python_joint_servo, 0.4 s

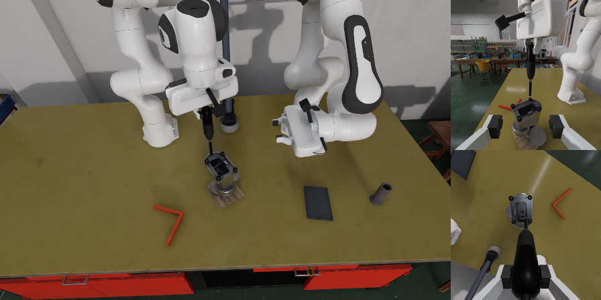R joints 9 -23 27 125 10 75 4, 403 -69 430, 1 0 -100, 46 -89 1, 32. L joints -15 -17 15 155 93 94 41, 424 148 361, 0 -100 0, -100 0 0, 58. Camera 969 -6 884, -67 -2 -74, 2 100 -4
right.servo_j([0.158, -0.404, 0.470, 2.190, 0.179, 1.311, 0.074])
right.gripper.move(0.032)
left.servo_j([-0.266, -0.300, 0.269, 2.707, 1.617, 1.635, 0.722])
left.gripper.move(0.058)

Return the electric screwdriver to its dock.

right.servo_j([0.235, -0.261, 0.489, 2.041, 0.122, 1.334, -0.238])
right.gripper.move(0.000)
